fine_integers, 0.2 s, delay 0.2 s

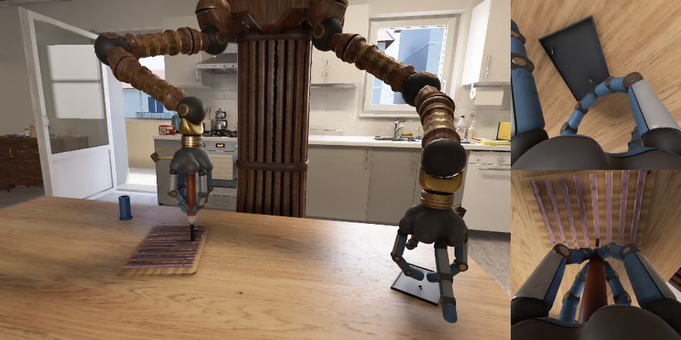R 593 -127 127, 6 -2 -100, -82 56 -6, 21, tips 0 -19 178, 21 -3 178, 3 21 176, -20 3 176. L 695 492 34, 0 0 -100, 4 100 0, 5, tips 0 12 163, 144 0 159, 0 -12 163, -146 0 158. Base. Camera 1362 241 408, -96 -21 -20, -22 98 1
59325,-12731,12651,-14465,27400,-619,2087,0,-1949,17837,2058,-267,17772,263,2098,17647,-1957,272,17623,69518,49174,3421,-665,-31408,69,461,0,1183,16286,14419,-4,15927,27,-1238,16292,-14607,-20,15757,0,0,0

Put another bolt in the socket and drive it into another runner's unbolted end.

58955,-12852,10170,-14505,27524,-534,622,0,1028,15863,-2037,-39,14795,39,-1703,14887,1721,51,14977,69621,49149,3385,-646,-31396,67,476,0,1172,16289,14644,-4,15739,26,-1189,16326,-14624,-20,15761,2,-4,0
